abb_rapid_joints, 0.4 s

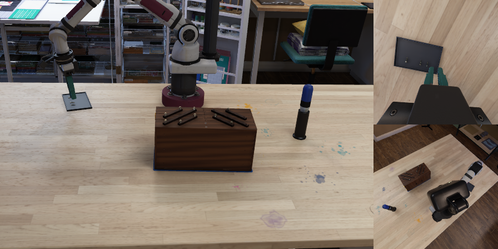R joints 80 47 87 -19 63 152, 70 -424 62, -5 12 -99, 92 38 0, 10. Camera 1669 -161 808, -87 9 -48, 8 100 4
MoveAbsJ [79.9,46.7,86.7,-18.6,63.4,151.6], vmax, fine, tool0;
g_MoveTo 10.3;

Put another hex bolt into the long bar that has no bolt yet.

MoveAbsJ [83.1,49.0,86.3,-18.8,61.5,152.1], vmax, fine, tool0;
